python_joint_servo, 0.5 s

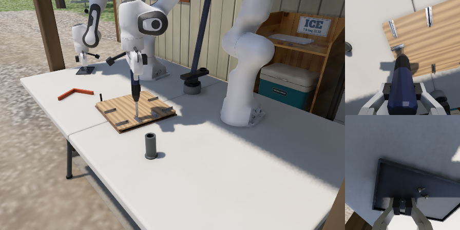R joints -80 28 17 140 -31 16 -195, 315 -751 19, 0 0 -100, 32 95 0, 8. L joints 16 -8 20 145 4 42 11, 425 94 223, 1 -1 -100, -38 -93 0, 33. Camera 946 966 587, -56 -67 -48, -77 64 0
right.servo_j([-1.391, 0.486, 0.301, 2.437, -0.548, 0.275, -3.407])
right.gripper.move(0.008)
left.servo_j([0.285, -0.132, 0.345, 2.527, 0.074, 0.734, 0.188])
left.gripper.move(0.033)

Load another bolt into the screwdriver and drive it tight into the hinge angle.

right.servo_j([-1.384, 0.494, 0.294, 2.434, -0.553, 0.270, -3.400])
left.servo_j([0.286, -0.124, 0.347, 2.534, 0.072, 0.718, 0.192])
left.gripper.move(0.000)
